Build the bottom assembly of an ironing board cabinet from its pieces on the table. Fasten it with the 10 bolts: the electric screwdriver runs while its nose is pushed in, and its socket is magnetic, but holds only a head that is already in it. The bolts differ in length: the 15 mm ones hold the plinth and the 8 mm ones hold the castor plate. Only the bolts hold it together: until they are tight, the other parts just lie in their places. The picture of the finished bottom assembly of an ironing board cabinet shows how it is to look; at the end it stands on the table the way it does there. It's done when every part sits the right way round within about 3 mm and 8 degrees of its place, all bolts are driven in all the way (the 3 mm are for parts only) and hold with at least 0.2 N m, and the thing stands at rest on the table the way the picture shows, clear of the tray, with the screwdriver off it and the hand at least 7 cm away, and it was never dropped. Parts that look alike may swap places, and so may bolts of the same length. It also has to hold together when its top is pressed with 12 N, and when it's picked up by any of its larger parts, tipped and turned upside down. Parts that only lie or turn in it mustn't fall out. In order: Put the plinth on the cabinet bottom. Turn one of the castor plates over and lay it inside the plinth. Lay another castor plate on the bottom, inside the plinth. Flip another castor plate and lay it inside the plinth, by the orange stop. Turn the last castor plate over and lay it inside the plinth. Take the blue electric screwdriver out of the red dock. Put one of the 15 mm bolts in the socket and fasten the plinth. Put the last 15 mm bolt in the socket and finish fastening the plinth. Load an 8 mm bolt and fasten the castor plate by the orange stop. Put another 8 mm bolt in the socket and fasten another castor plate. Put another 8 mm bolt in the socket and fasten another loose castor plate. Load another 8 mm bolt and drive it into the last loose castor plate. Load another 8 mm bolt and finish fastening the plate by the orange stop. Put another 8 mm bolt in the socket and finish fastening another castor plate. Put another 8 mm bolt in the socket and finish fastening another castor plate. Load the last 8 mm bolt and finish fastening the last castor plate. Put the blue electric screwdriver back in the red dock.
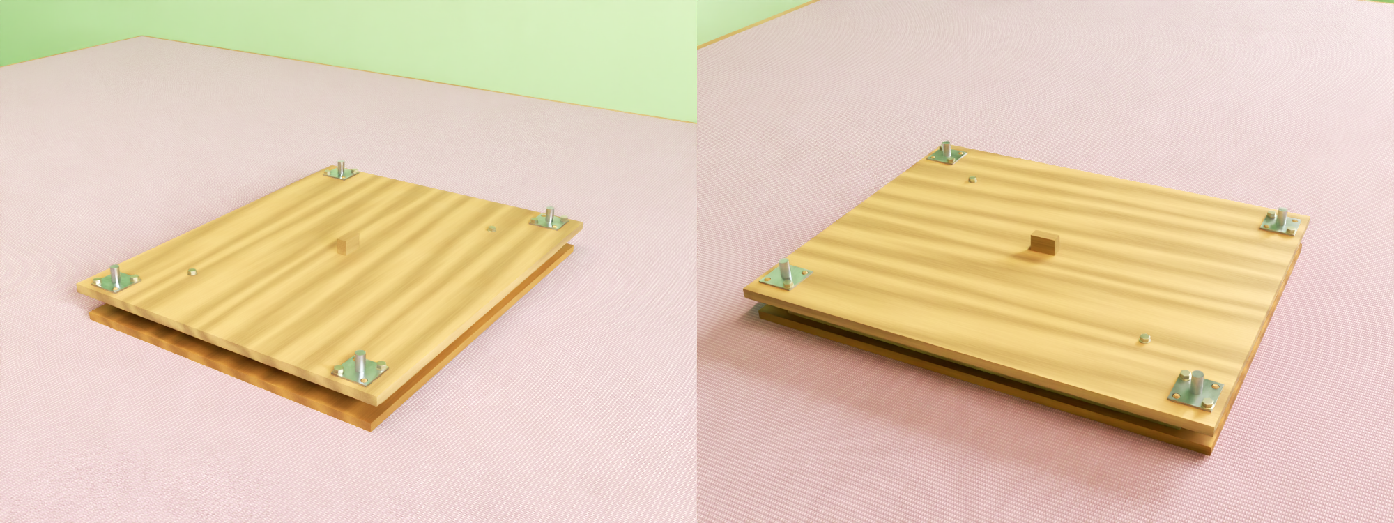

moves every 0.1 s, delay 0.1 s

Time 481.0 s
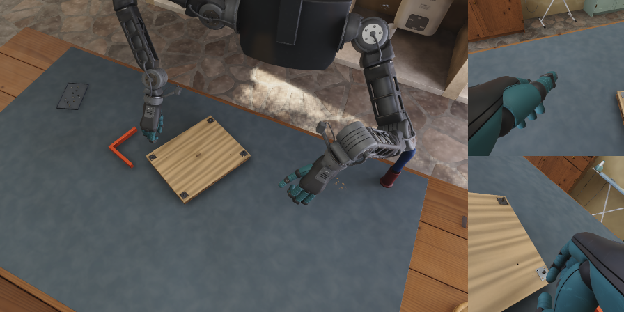C557 R426772449501600500473500404007t517531606i518563607m506543574r490540566e407660531 L542722377473584547545468584000t564404580i523420605m505416611r487422606e625731417

R501471500e499472500 L500471500e501470501
R500468500e499468500 L500468500e500467501
R500466500e498466500 L500466500e500464502
R500466500e497466499 L500466500e499463504
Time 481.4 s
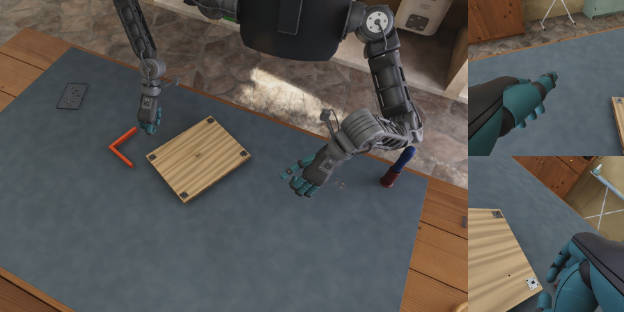C557 R426760449501600500473500404007t517531606i518563607m506543574r490540566e407648531 L542710377473584546545468584000t564404580i523420605m505416611r487422606e625719416

R500468500e495468499 L500468500e499464506
R499472500e493472499 L500471500e498467509
R500476501e492477499 L500476500e497471510
R500482501e491483499 L500482500e497477511
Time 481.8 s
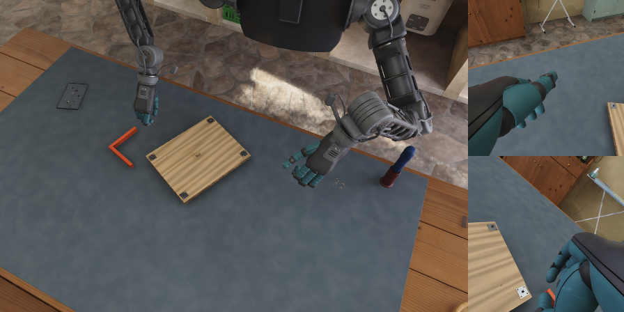C557 R426747449501600500473500404007t517531606i518563607m506543574r490540566e409635531 L542697377473584546544468584000t564404580i523420605m505416611r487422606e626706415

R500490501e491491498 L500490500e498484511
Le498491509
R500500500
hold
